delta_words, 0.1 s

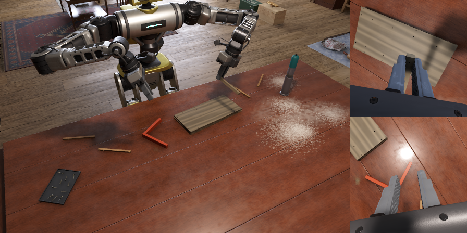R -99 621 854, 46 88 -12, 9 -18 -98, 28. L 206 699 1102, -33 94 -6, 72 29 62, 11. Base. Camera 880, 0 65 76, 100 1 0

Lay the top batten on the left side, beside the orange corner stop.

R right 25 down 12 away 7 tipnear 3 ccw 21 tipright 1 L left 41 up 2 near 30 tipnear 2 cw 1 tipleft 6 close 11 B500500500
